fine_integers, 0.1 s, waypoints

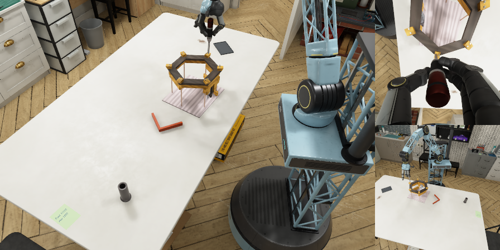R 530 -501 345, 4 0 -100, 96 -28 4, 15, tips 0 -23 174, 30 11 175, 0 15 177, -30 95 176. Base. Camera 464 934 1154, 9 -67 -73, -99 -13 0
52995,-50132,34495,24965,18672,466,1523,0,-2327,17411,3034,1066,17542,0,1526,17686,-3034,9480,17609,0,0,0

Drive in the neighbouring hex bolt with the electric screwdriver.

52956,-50133,34153,24978,18670,479,122,0,-445,16626,3034,-75,17047,0,-456,16875,-3034,9472,17611,2,-1,-10
